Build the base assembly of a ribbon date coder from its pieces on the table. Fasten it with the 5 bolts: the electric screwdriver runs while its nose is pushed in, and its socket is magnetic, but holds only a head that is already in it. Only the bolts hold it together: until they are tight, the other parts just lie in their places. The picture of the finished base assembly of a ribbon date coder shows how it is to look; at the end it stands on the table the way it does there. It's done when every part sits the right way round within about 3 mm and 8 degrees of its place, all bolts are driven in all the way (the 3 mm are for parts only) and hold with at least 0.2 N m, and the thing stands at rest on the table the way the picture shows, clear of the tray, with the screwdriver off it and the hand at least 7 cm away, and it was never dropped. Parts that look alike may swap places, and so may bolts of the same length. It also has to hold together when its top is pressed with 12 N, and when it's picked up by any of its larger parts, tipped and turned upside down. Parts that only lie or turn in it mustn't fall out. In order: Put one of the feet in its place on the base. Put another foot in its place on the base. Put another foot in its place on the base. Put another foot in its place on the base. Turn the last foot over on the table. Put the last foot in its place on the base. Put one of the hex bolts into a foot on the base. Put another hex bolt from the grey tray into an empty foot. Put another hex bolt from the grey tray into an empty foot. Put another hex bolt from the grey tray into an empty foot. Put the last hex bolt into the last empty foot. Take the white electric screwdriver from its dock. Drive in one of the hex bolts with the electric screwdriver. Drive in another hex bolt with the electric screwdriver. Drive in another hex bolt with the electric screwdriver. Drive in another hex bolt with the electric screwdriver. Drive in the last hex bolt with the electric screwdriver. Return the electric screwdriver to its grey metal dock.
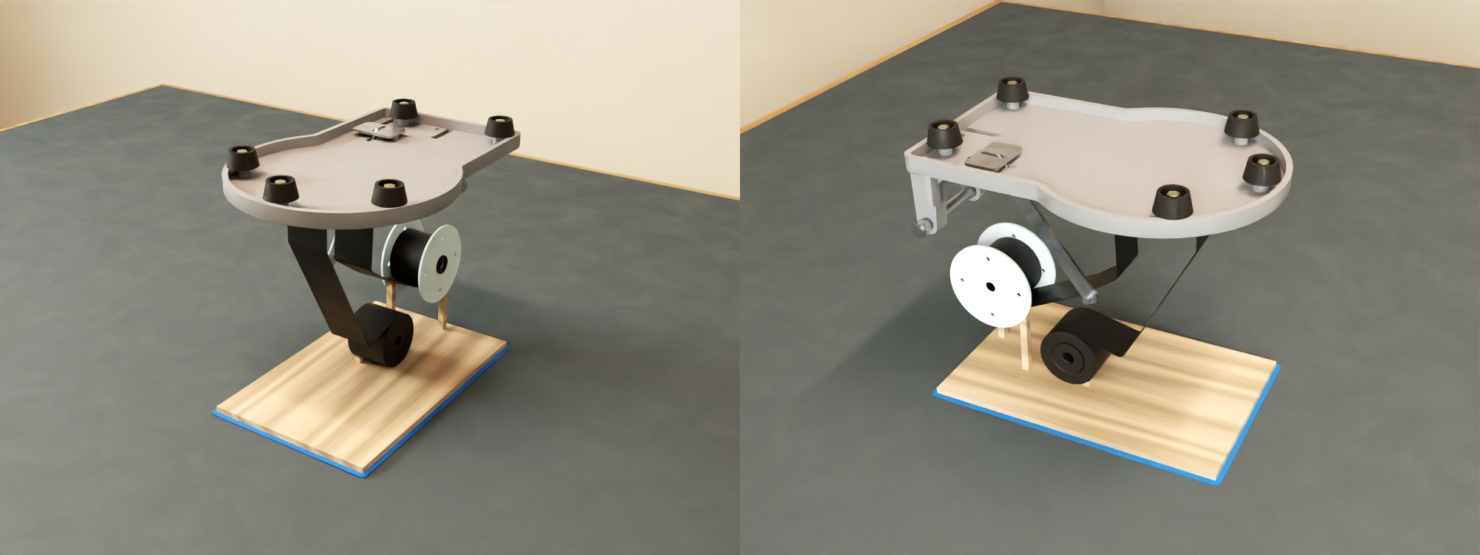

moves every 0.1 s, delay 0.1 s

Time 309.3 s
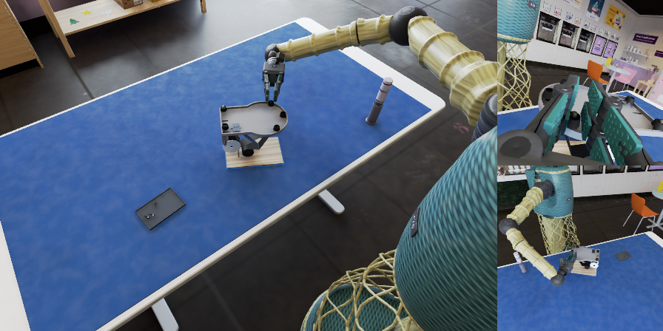C552 R516688473490502401401500510015e622634490

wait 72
R500493499
R499485498
R490481490
R478483479
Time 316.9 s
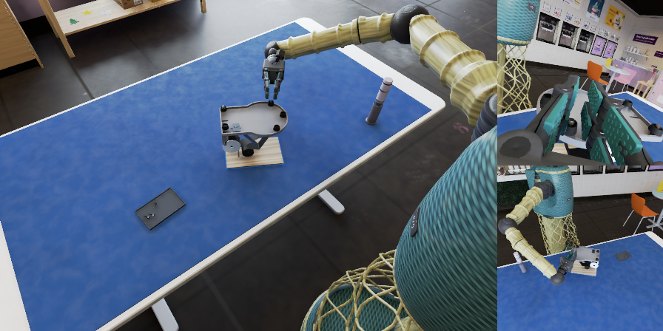C552 R515684473490502401401500510015e623633491

R467488470502498500500
R462492465504497500507
R461496463506494500500
R463499463509492500500e459500493
